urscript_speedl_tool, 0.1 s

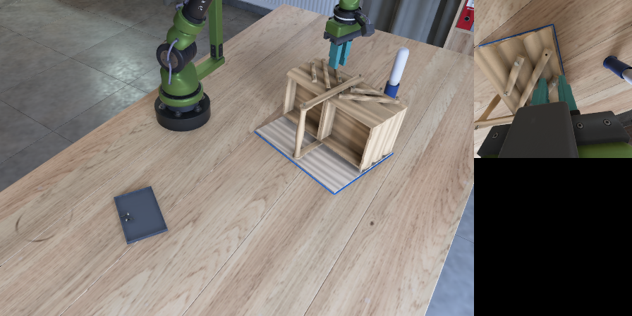R 283 578 992, 0 100 0, 82 0 57, 20. Camera 1533, 0 69 72, 100 -1 0

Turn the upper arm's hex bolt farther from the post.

speedl(in_tool([0.000, 0.000, 0.000, 0.00, 0.00, -0.04]), a=5)
rq_move(200)
